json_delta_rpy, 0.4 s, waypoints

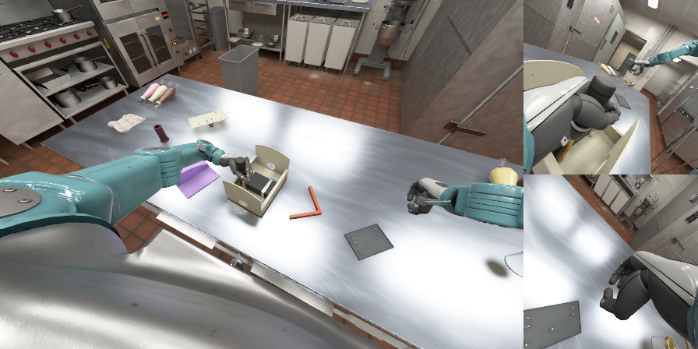R 518 -262 204, 0 0 -100, 100 0 0, 2, tips 18 34 106, 18 60 108, 6 43 74. L 426 237 151, -59 -77 -25, -78 62 -6, 0, tips 15 -44 122, 21 -48 125, 5 -41 121. Base. Head 25 53. Camera 111 32 673, 55 26 -80, 43 -91 0

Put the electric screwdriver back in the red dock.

{"right": {"position": {"x": 0.3, "y": 0.0, "z": -0.2}, "rotation": {"roll": 0.3, "pitch": 0.3, "yaw": -0.4}, "thumb": {"thumb_x": 0.2, "thumb_y": 0.1, "thumb_z": 0.3}, "index": {"index_x": -0.1, "index_y": -0.1, "index_z": -0.1}, "middle": {"middle_x": -0.1, "middle_y": 0.1, "middle_z": 0.2}}, "left": {"position": {"x": -0.5, "y": 0.8, "z": 4.2}, "rotation": {"roll": -0.3, "pitch": 0.3, "yaw": 0.0}, "thumb": {"thumb_x": 12.9, "thumb_y": -30.1, "thumb_z": -17.9}, "index": {"index_x": -4.1, "index_y": 34.4, "index_z": -23.2}, "middle": {"middle_x": 0.1, "middle_y": 6.3, "middle_z": -4.5}}, "base": {"forward": 0.1, "left": -0.5, "turn_left": 0.0}, "head": {"pan": -0.1, "tilt": 0.0}}
